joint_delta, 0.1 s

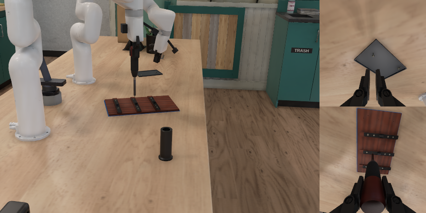R joints 14 1 33 112 -1 67 23, 389 19 250, 0 0 -100, 41 -91 0, 34. L joints -48 13 24 124 -20 56 151, 439 545 94, -23 10 -97, -30 -95 -3, 11. Camera 629 -1479 593, -8 93 -37, 100 9 2

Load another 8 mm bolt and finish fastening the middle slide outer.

R500500500501500498500466
